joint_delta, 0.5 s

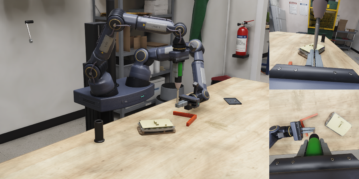R joints -23 39 9 70 -24 82 35, 514 -34 251, 0 0 -100, 1 -100 0, 35. L joints 17 70 16 85 63 64 31, 515 -28 83, 1 -100 1, -100 -1 1, 3. Torso joints 455. Base. Camera 1480 -1347 644, -67 69 -28, 72 70 0

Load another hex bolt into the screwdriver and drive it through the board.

R502502499506500491500494 L501500502501501501495503 B500500500
